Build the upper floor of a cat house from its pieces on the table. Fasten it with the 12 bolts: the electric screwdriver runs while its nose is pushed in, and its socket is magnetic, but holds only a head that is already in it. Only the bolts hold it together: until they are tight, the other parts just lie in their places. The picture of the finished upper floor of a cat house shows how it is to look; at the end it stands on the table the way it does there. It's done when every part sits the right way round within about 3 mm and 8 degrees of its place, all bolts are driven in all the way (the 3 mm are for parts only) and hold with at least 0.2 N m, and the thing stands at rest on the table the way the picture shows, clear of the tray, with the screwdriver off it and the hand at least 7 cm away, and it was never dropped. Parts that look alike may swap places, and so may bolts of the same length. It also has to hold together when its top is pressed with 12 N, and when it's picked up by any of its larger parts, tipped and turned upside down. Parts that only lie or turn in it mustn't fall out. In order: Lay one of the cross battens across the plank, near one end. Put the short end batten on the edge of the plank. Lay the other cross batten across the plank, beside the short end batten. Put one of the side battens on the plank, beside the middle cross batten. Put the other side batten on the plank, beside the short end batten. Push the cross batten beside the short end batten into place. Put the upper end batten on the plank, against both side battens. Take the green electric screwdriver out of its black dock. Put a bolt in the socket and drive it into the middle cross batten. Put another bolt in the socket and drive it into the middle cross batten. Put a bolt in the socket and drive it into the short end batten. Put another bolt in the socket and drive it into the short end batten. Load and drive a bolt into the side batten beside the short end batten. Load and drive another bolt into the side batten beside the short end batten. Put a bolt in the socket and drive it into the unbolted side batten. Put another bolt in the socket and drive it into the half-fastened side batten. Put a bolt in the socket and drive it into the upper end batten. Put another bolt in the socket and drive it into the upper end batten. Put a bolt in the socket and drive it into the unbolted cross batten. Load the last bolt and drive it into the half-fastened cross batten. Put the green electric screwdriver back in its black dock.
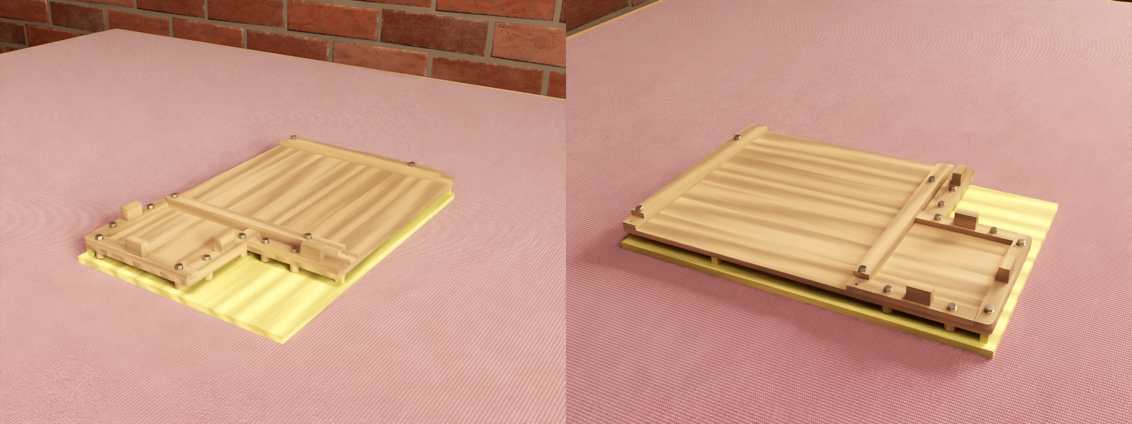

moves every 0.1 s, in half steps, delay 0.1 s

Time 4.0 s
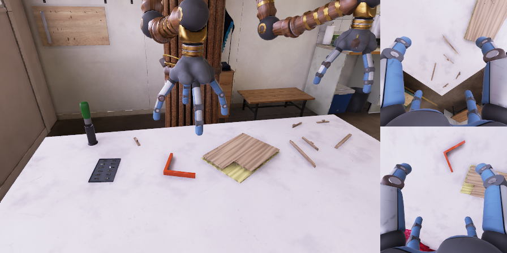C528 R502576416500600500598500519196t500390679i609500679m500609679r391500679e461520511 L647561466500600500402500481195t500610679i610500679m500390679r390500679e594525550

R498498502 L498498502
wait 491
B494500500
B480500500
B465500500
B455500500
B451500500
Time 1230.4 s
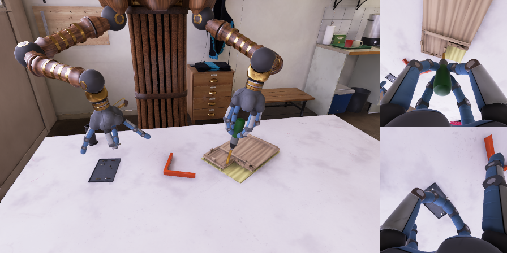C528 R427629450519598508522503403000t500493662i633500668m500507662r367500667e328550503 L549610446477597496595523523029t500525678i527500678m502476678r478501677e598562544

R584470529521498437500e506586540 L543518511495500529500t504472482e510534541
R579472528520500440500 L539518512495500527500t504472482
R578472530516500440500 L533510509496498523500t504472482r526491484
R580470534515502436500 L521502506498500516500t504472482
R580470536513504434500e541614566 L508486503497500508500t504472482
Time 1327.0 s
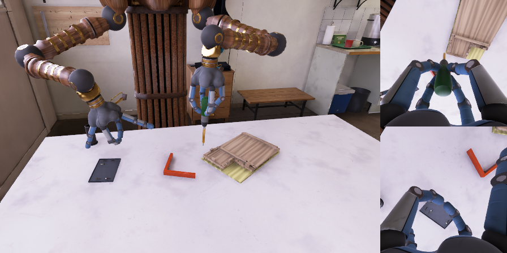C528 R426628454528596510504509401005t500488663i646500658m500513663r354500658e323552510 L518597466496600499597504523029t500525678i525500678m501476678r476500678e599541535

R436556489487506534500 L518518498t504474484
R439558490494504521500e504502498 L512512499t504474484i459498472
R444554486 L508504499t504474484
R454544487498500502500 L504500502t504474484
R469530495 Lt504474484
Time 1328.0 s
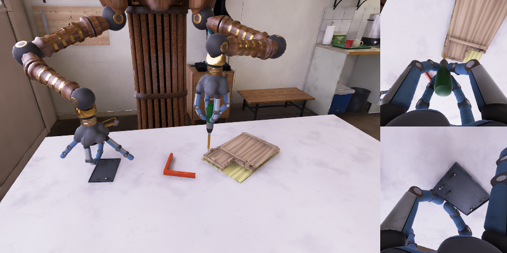C528 R403649448500600500497500400005t500488663i646500658m500513663r354500658e322551510 L522603465497600500597503523029t500525678i525500678m501476678r476500678e600544537

Lt504474484
Lt504474484
Lt504474484
Lt504474484
Lt504474484
Lt504474484
Lt504474484
Lt504474484
Lt504474484
Lt504474484
Lt504474484
Lt504474484
Lt504474484
Lt504474484
Lt504474484
Lt504474484r532499479
Lt504474484
Lt504474483
Lt504474483
Lt504474484
Lt504474484m500540471
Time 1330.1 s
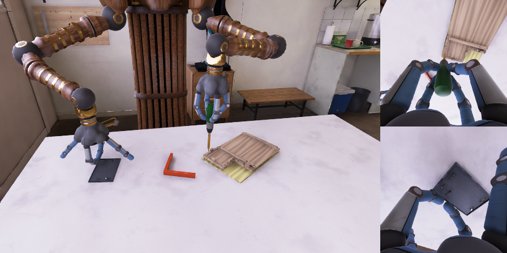C528 R403649448500600500497500400005t500488663i646500658m500513663r354500658e322551510 L522603465497600500597503523029t500525678i525500678m501476678r476500678e600544537

Lt504474484
Lt504474484
Lt504474484
Lt504474484
Lt504474484
Lt504474484
Lt504474484
Lt504474484
Lt504474484i459498471
Lt504474484
Lt504474484
Lt504474484
Lt504474484
Lt504474484
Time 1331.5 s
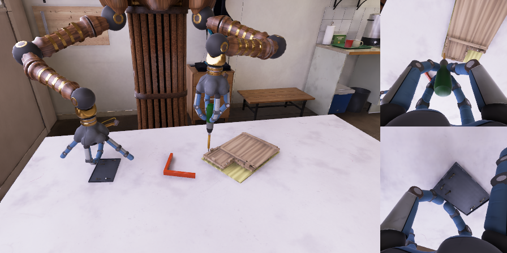C528 R403649448500600500497500400005t500488663i646500658m500513663r354500658e322551510 L522603465497600500597503523029t500525678i525500678m500476678r476500678e600544537

Lt504474484
Lt504474484
Lt504474484
Lt504474484
Lt504474484
Lt504474484
Lt504474484
Lt504474484
Lt504474484
Lt504474484
Lt504474484
Lt504474484
Lt504474484
Lt504474484
Lt504474484
Lt504474484
Lt504474484
Lt504474484r533500478
Lt504474484
Lt504474484
Lt504474484
Lt504474484
Lt504474484
Lt504474484
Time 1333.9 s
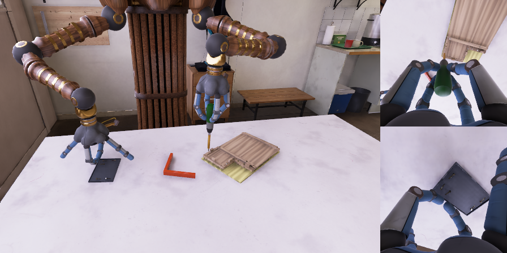C528 R403649448500600500497500400005t500488663i646500658m500513663r354500658e322551510 L522603465497600500597503523029t500525678i525500678m500476678r476500678e600544537

Lt504474484
Lt504474484
Lt504474484
Lt504474484
Lt504474484
Lt504474484r533499478
Lt504474484
Lt504474484
Lt504474484
Lt504474484
Lt504474484
Lt504474484
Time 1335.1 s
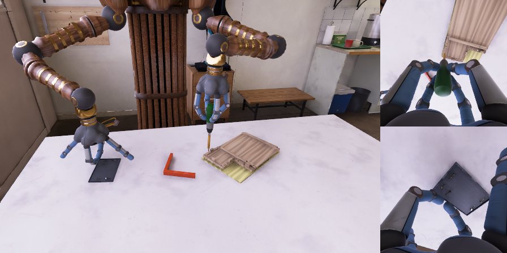C528 R403649448500600500497500400005t500488663i646500658m500513663r354500658e322551510 L522603465497600500597503523029t500525678i525500678m500476678r476500678e600544537

Lt504474484
Lt504474484
Lt504474484
Lt504474484
Lt504474484
Lt504474484
Lt504474484
Lt504474484
Lt504474484
Lt504474484
Lt504474484
Lt504474484
Lt504474484
Lt504474484
Lt504474484
Lt504474484
Lt504474484
Lt504474484
Lt504474484
Lt504474484
Lt504474484
Lt504474484
Lt504474484
Lt504474484
Lt504474484
Lt504474484
Lt504474484
Lt504474484
Lt504474484
Lt504474484
Lt504474484
Lt504474484
Lt504474484
Lt504474484
Lt504474484
Lt504474484
Lt504474484
Lt504474484
Lt504474484
Lt504474484
Lt504474484
Lt504474484
Lt504474484
Lt504474484
Lt504474484
Lt504474484
Lt504474484
Lt504474484
Lt504474484
Lt504474484
Lt504474484
Lt504474484
Lt504474484
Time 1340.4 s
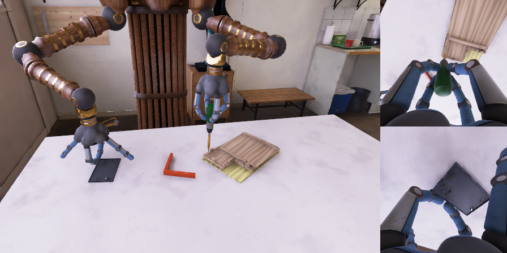C528 R403649448500600500497500400005t500488663i646500658m500513663r354500658e322551510 L522603465497600500597503523029t500525678i525500678m500476678r476500678e600544537

Lt504474484
Lt504474484
Lt504474484
L500498502t504474484
L500500502t504474484
L500502502t504474484
L500502500t504474484
L498502500t504474484
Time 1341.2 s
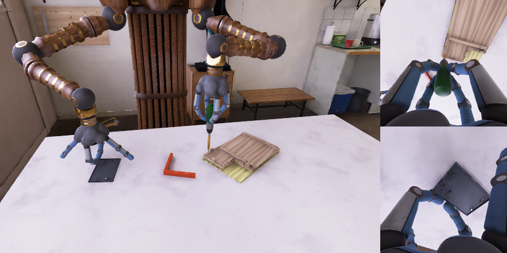C528 R403649448500600500497500400005t500488663i646500658m500513663r354500658e322551510 L522603465497600500597503523029t500525678i525500678m500476678r476500678e600544537

L498504502t504474484e498498496
L500504504t504474484
L502502502t504474484
L500500502t504474484
L500500502t504474484i459498472
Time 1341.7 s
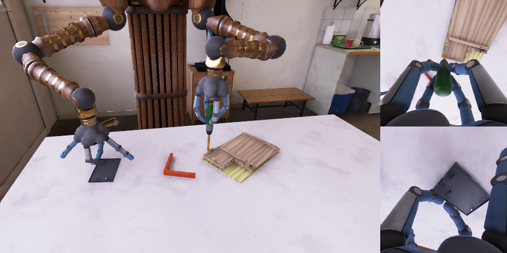C528 R403649448500600500497500400005t500488663i646500658m500513663r354500658e322551510 L522605465497600500597503523029t500525678i525500678m500476678r476500678e600544537

Lt504474485
Lt504474485
Lt504474484
Lt504474484i459498471m500541470
Lt504474484
Lt504474484
Lt504474484m500540471
Lt504474484
Lt504474484
Lt504474484m500541470
Lt504474484
Lt504474484
Lt504474484m500540471
Lt504474484
Lt504474484
Lt504474484m500541470
Lt504474484
Lt504474484
Lt504474484m500540471
Lt504474484
Lt504474484
Lt504474484m500541470
Lt504474484
Lt504474484
Lt504474484m500540471
Lt504474484
Lt504474484
Lt504474484m500541470
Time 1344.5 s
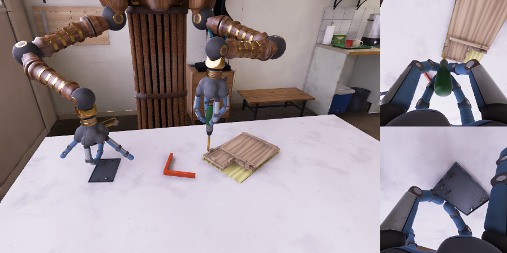C528 R403649448500600500497500400005t500488663i646500658m500513663r354500658e322551510 L522606465498600500597502523029t500525678i525500678m500476678r476500678e599544537

Lt504474484
Lt504474484
Lt504474484m500540471
Lt504474484
Lt504474484
Lt504474484
Lt504474484
Lt504474484
Lt504474484
Lt504474484
Lt504474484
Lt504474484
Lt504474484
Lt504474484
Lt504474484
Lt504474484
Lt504474484
Lt504474484
Lt504474484
Lt504474484
Lt504474484
Lt504474484
Lt504474484
Lt504474484
Lt504474484
Lt504474484
Lt504474484
Lt504474484
Lt504474484
Lt504474484
Lt504474484
Lt504474484
Lt504474484
Lt504474484
Lt504474484
Lt504474484
Lt504474484
Lt504474484
Lt504474484
Lt504474484
Lt504474484
Lt504474484
Lt504474484
Lt504474484
Lt504474484
Lt504474484
Lt504474484
Lt504474484
Lt504474484
Lt504474484i459498472
Lt504474484
Lt504474484
Lt504474484
Lt504474484
Lt504474484
Lt504474484
Lt504474484
Lt504474484
Lt504474484
Lt504474484
Lt504474484
Lt504474484
Lt504474484
L500498502t504474484
L500502502t504474484
L500506502t504474484
L500506504t504474484
L500506504t504474484
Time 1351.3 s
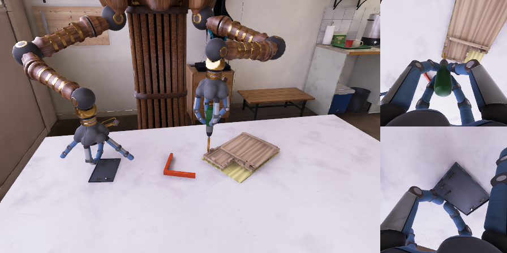C528 R403649448500600500497500400005t500488663i646500658m500513663r354500658e322551510 L522607465498600500597502523029t500525678i525500678m500476678r476500678e599545537

L500506502t504474484
L500506502t504474483
L500508502t504474484
L502506502t504474484i460498473m500539472
Lt504474484
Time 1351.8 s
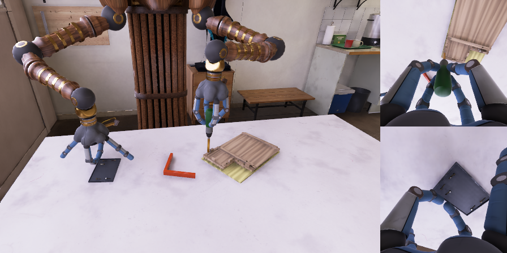C528 R403649448500600500497500400005t500488663i646500658m500513663r354500658e322551510 L522608465497600499597503523029t500525678i525500678m500476678r476500678e599546537

L502506504t504474484
Lt504474484
Lt504474484
L502506502t504474484
Lt504474484
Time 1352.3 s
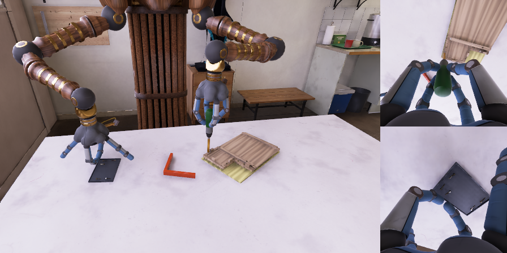C528 R403649448500600500497500400005t500488663i646500658m500513663r354500658e322551509 L522608465497600499597503523029t500525678i525500678m500476678r476500678e599546537

Lt504474484
Lt504474484
Lt504474484e469596509
L500506504t504474484r534499477
R502502502 Lt504474484
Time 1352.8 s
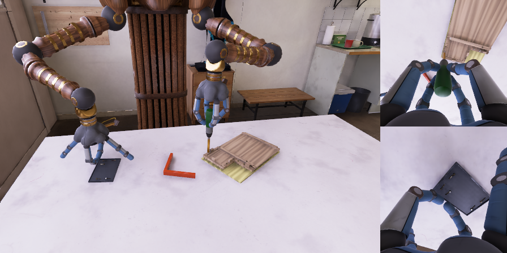C528 R402649448500600500497500400005t500488663i646500658m500513663r354500658e322551509 L522609465497600500597503522029t500524677i525500678m500476678r476500678e597553538

R504508502500502500500e509500491 Lt504474485
R506516503 Lt504474484
R504516504500502500500 L502506502t504474485
R504514502 Lt504474485
R502512500 L500508504t504474484
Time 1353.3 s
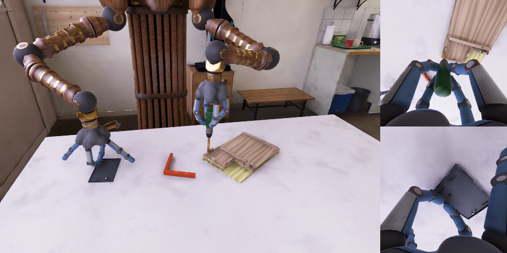C528 R403652448500600500496500400005t500488663i646500658m500513663r354500658e323552509 L522609465497600499597503523029t500524678i525500678m500476678r476500678e596558538

R500510502 Lt504474484
R500506504 Lt504474484
R502504504 Lt504474484
R504502502 Lt504474484
R506500501 Lt504474484
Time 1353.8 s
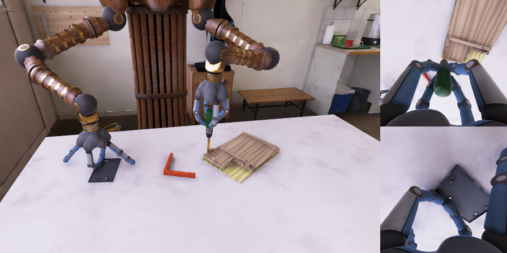C528 R404655449501600500496500400005t500488663i646500658m500512663r354500658e324554509 L522609465498600499597503523029t500524678i525500678m500476678r476500678e596558539

R508498501 L502508502t504474484
R508498501m500500501 Lt504474484
R506498501 Lt504474484m501540472
Lt504474484
Lt504474484
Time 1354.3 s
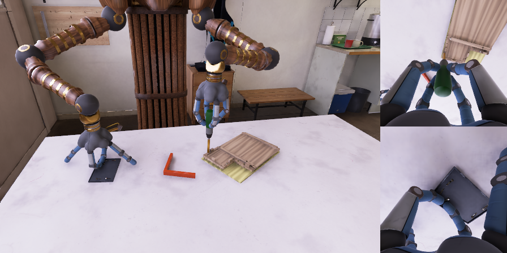C528 R405655448500600500496500400005t500488663i646500658m500512663r354500658e325554508 L522609465497600499597503523029t500524678i525500678m501476678r476500678e596558539

Lt504474484
Lt504474484
L500508504t504474484
Lt504474484
R500500500 Lt504474484
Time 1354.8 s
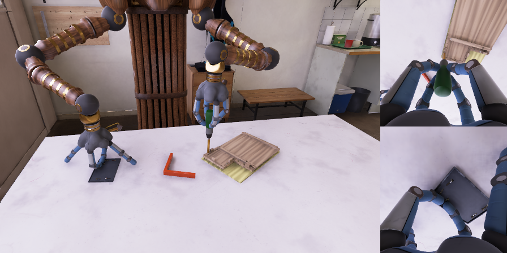C528 R405655448500600500496500400005t500488663i646500658m500512663r354500658e325554508 L522609465497600499597503523029t500524678i525500678m501476678r476500678e596558539

R500502502 Lt504474484
R500502502t500505500m500495500 Lt504474484
Lt504474484
Rt500504500 Lt504474484
Rt500500499m500499499 Lt504474484
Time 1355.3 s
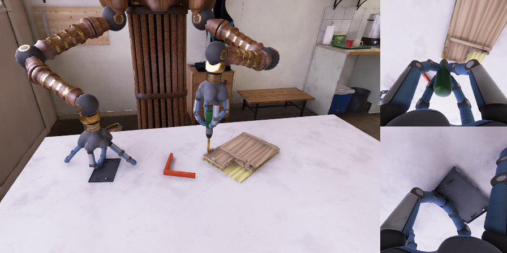C528 R405655448501600500496500400000t500492663i646500658m500508663r354500658e325555508 L522609465497600499597503523029t500524678i525500678m501476678r476500678e596558539

Rt500503498i498500502m500495497r504500503 L500508502t504474484
Rt500505496i493500506m500492494r507500506 Lt504474484
Ri490500508r508500506 Lt504474484
Ri491500507r508500506 Lt504474484
Ri492500506r508500506 Lt504474484
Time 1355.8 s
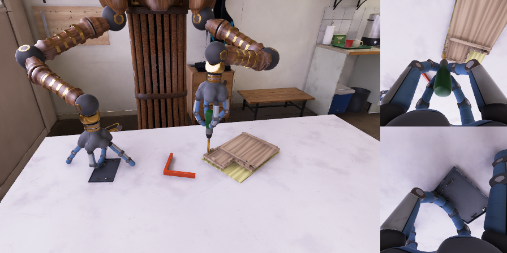C528 R405655448501600500496500400000t500492662i638500664m500507662r362500663e325555508 L522610465497600499597503523029t500524678i525500678m501476678r476500678e595558539

Ri492500506r508500505 Lt504474484
Ri492500505r508500505 L502508502t504474484
Ri492500505r508500505 Lt504474484r534500477
Rr508500505 Lt504474484
Ri492500505r508500505 Lt504474484
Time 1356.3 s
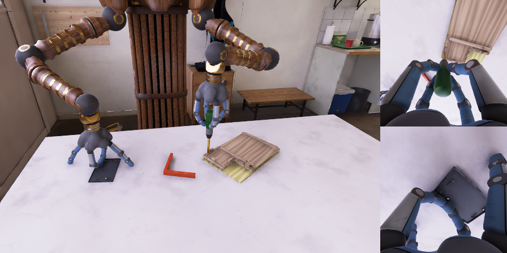C528 R405655448501600500496500400000t500492662i633500668m500507662r367500667e325554508 L522610465497600499597503523029t500525678i525500678m501476678r476500678e595559539

Rt500503498i492500505m500495497r508500505 L500508504t504474484
R502502502m500496497 Lt504474484m500540471
R502498502i492500505m500497498r508500505 Lt504474484
R500490502t500502499i493500504r508500505 Lt504474484i460497473
R500482502i496500502 Lt504474484
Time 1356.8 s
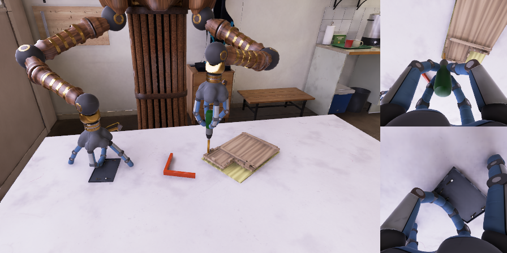C528 R405654448500600500496500400000t500492662i629500670m500507662r370500669e325554508 L522610465497600499597503523029t500525678i525500678m500476678r476500678e595559539

R500476500i498500501m500498499r503500502 L500508502t504474484m500540472
R500474500i501500499r499500500 Lt504474484
R498480502t500501499i502500498r497500498e501484494 Lt504475484
R498486502i504500498r496500498 Lt504475484i459498472
Ri504500498r496500498 Lt504475484
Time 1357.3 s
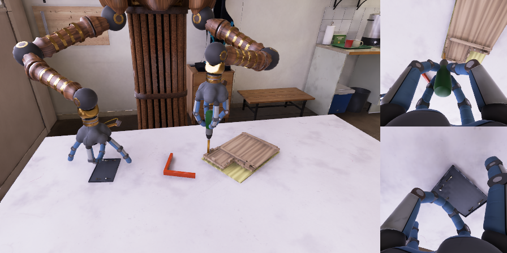C528 R405649448501600500496500400000t500492662i626500671m500507662r373500671e324551508 L522610465497600500597503523029t500525678i525500678m500476678r476500678e595559539

Ri503500498r497500498 Lt503474484i457500469m503540471r535497477
Ri502500499 Lt503475485i460508470m512541470r536490477
Ri502500499r499500499 L500508504t503476485i464515472m519540471r536484477
Rr498500499 Lt502476485i467516476m521539472r536483477
Lt502475485i468516477m519539472r536483477
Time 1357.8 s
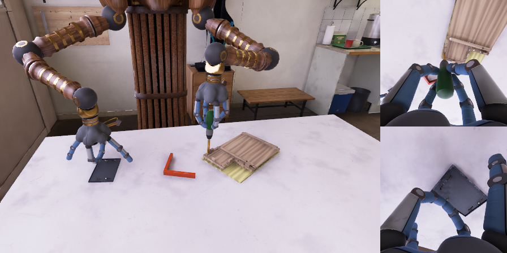C528 R405648448500600500496500400000t500492662i632500668m500507662r369500669e323550508 L522610465498600499597502523027t500524677i519491676m488477677r473508678e595559539

Ri500500499 Lt502475485r536483477
Lt502474484i463512475
Ri501500499 Lt502474484i459507473r531490478
Lt503474484i457503473m500539472r529494480
Lt503475485i457498473m495540471r527498481
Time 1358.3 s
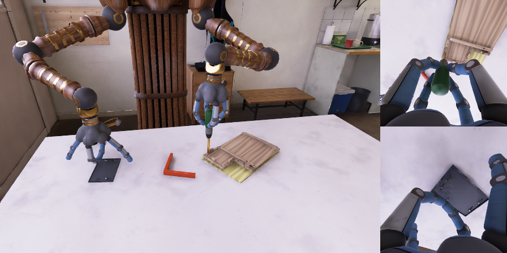C528 R405648448501600500496500400000t500492662i633500668m500507662r367500668e323550508 L522610465497600500597503523028t500524677i529505679m510477677r481495675e595559539

Lt503475484m493540471r527500481
Lt503475484i456497472
Lt503475484i456497472m493540471r527500481
Lt504475484i456497472m493539472
Lt504475485i456496472r527501482
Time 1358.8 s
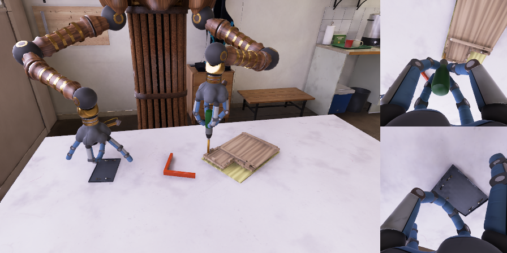C528 R405648448501600500496500400000t500492662i633500667m500507662r367500668e323550508 L522610465497600500597503523028t500524677i528503679m508476677r480496676e595559539

Lt504474485
Rr500500499 Lt504474485m494539472
Lt504474484i457497472r528500481
Rm500499499 Lt504474484r528500481
Lt504474484r529500481
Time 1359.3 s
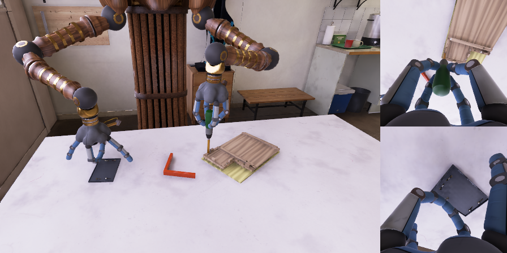C528 R405648448501600500496500400000t500492662i633500667m500507662r368500668e323550508 L522610465497600500597503522029t500525678i527502679m505476678r479498676e595559539

Rr499500500 Lt504474484
Lt504474484m496540472
Lt504474484r529500481
Lt504474484
Lt504474484i458498472
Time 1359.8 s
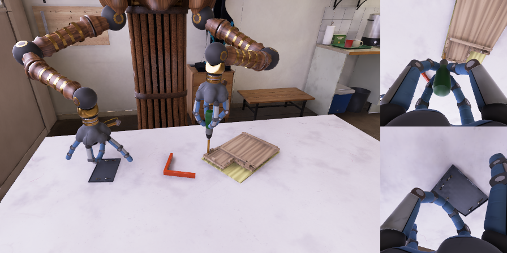C528 R405648448501600500496500400000t500492662i633500667m500507662r367500667e323550508 L522610465497600500597503522029t500525678i527501678m503476678r478499677e595559539

Lt504474484
Lt504474484
Lt504474484
Lt504474484
Lt504474484
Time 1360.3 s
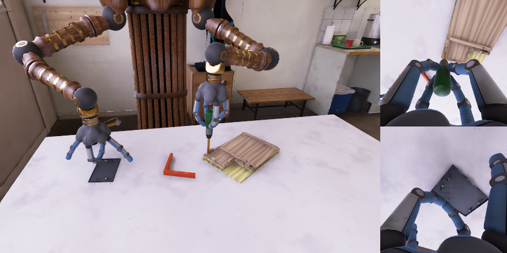C528 R405648448501600500496500400000t500492662i633500667m500507662r367500667e323550508 L522610465497600500597503522029t500525678i526500678m502476678r478500677e595559539

Lt504474484i458498472
Lt504474484m497540471r530500481
Lt504474484
Lt504474484
Lt504473484r530498481
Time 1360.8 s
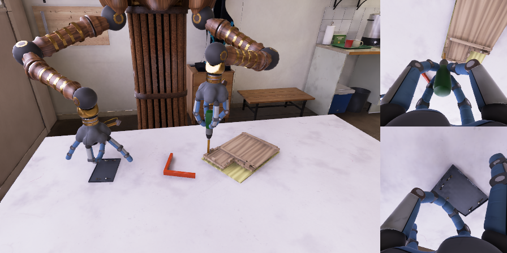C528 R405648448501600500496500400000t500492662i633500667m500507662r367500667e323550508 L522610465497600499597503522029t500525678i526499678m500476678r477501677e595559539

Lt504473484i458501471m500540471
Lt504473484
Lt504473483
Lt504473484r531496481
Lt504473484i459502472
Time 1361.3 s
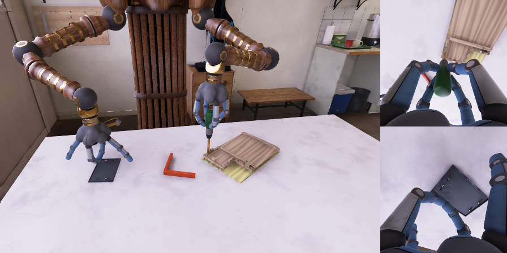C528 R405648448501600500496500400000t500492662i633500667m500507662r367500667e323550508 L522610465497600499597503523029t500525678i525498678m499476678r476501677e595559539

Lt504473484m501540471
Lt504473483
Lt504473483i459502472m501540471
Lt504473483r530496481
Lt504473483
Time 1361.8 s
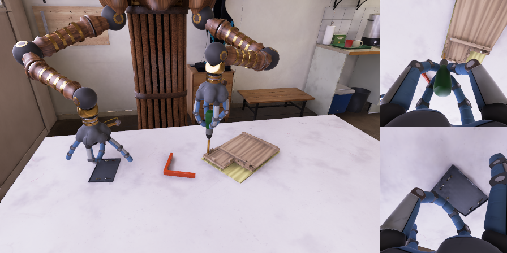C528 R405648448501600500496500400000t500492662i633500667m500507662r367500667e323550508 L522610465497600499597503523029t500525678i525499678m500476678r477500677e595559539

Lt504473483
Lt504473483
Lt504473483
Lt504473483
Lt504473483i459502472
Lt504473483
Lt504473483
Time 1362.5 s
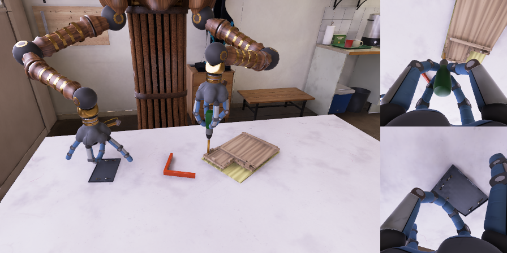C528 R405648448501600500496500400000t500492662i633500667m500507662r367500667e323550508 L522610465497600499597503523029t500525678i526500678m501476678r477500677e595559539

Lt504473483
Lt504473483r530497482
Lt504473483
Lt504473483
Lt504473483
Lt504473483
Lt504473483
Lt504473483
Lt504473483
Rt500502498 Lt504473483r529497482
Lt504473483
Lt504473483
Lt504473483
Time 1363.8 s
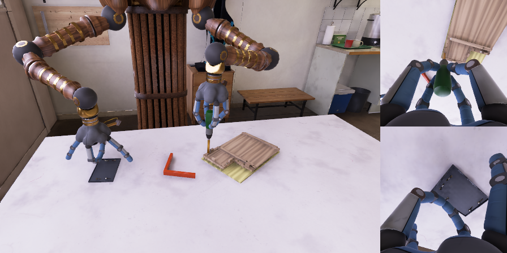C528 R405648448501600500496500400000t500492662i633500667m500507662r367500667e323550508 L522610465497600499597503523029t500525678i526500678m501476678r477500677e595559539

Rm499499500 Lt504473483
R506490503 Lt504473483e502496498
R515482504 L502504504t504473483e506486495
R531464509 L504502504498500502500t504473483e510482501
R546446515m500499499 L506500503498500504500t504473483e513484507
R563436521503498492500 L517500506497500510500t504473483
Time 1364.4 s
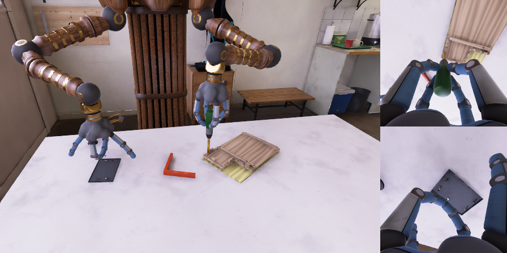C528 R408644449501600500496500400000t500492662i633500667m500507662r367500667e324549507 L522610465497600499597503523029t500525678i526500678m501476678r477500677e597556539

R579434526508496481500 L527500509496500519500t504473483
R588442529515492466500e508522499 L537502510497500525500t504473483e530530559
R592456528519488450500 L541506510495500527500t504473483
R589464525520488440500 L541510512495500529500t504473483
R585466523519488434500m501499500e507592544 L542512514493500531500t504473483
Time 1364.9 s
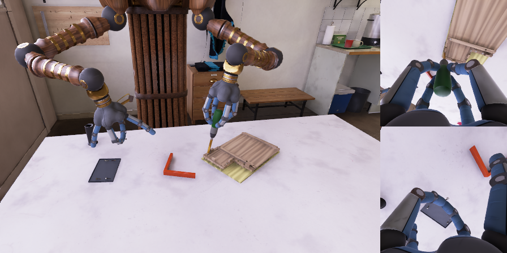C528 R433627457530595513505512401000t500492662i633500667m500507662r367500667e326552506 L530610466477597495595524522029t500525678i526500678m501476678r477500677e605561552

R585468527514490428500 L543514511493500531500t504473483
R590468531512492426500 L541514512495500527500t504473483
R590468529508496429500e536612556 L531510509496500521500t504473483
R587468525505500431500m500499499e542600554 L519504506498500514500t504473483r529498483
R585470525503504431500e546596557 L508488503499500508500t504473483
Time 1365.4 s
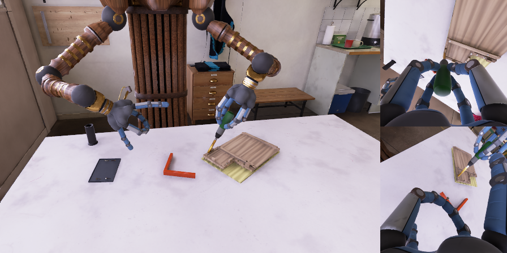C528 R460616465579555526522514403000t500492662i633500667m500507662r367500667e331580520 L540613469454588491586547520029t500525678i526501678m501476678r477500677e607573570

R587472527503508429500e550588555 L504472502t504473483
R581474524501510434500t500501499e560586556 L496452502t504473483e509476487
R571476521498510444500 L484438502t504473483
R552478517498508460500 L470428503t504473483
R529482511500506478500 L458422504500500502500t504473483i458501471e504464465
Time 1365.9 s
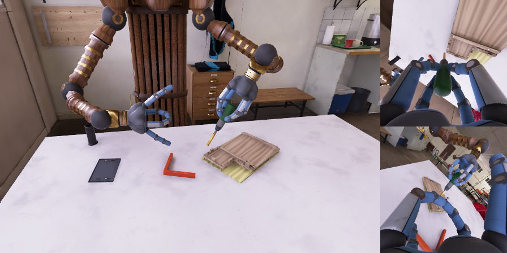C528 R482607471598503521521501402000t500492662i633500667m500507662r367500667e346604536 L538601469452587490585549520029t500525678i526501678m501476678r477500677e609570569

R511486507 L450418501500500500500t504473483
R504488504 L442418502502500498500t504472483
R500494502502500498500 L434420503503500494500t504472483e491444437
L428426502503502490500t504473483r529499482
L422432504505502487500t504472483i458500471
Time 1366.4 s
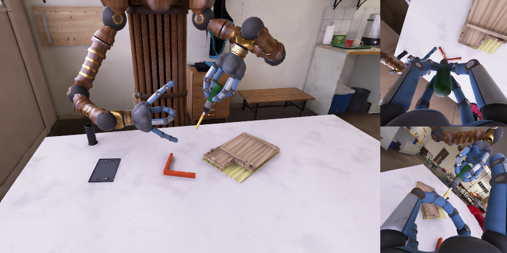C528 R485603471598496519519500402000t500492662i633500667m500507662r367500667e351609540 L523580469456589492587545521029t500525678i526501678m501476678r477500677e609557557

R498498502 L422440506504502485500t504472483e472430423
L422440508502500484500t504472482i457500470
L419438511502500484500t504472483
L425442510501500486500t504472483
L436450507501500488500t504472483i458501471e456438442
